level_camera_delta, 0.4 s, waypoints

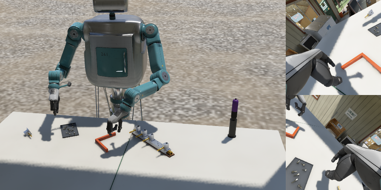R -527 939 1742, 1 98 -21, 1 -21 -98, 19, tips 15 23 124, 16 71 125, 6 43 74. L -173 973 1569, -6 100 2, 75 3 67, 25, tips 15 -19 125, 15 -74 125, 6 -43 74. Base. Camera 1841, -1 43 90, 100 2 0

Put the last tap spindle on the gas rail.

R501500500500500500501t500501500i500499500m500500501 L501500499500500500500t500500500i500501500m500500500 B501415502
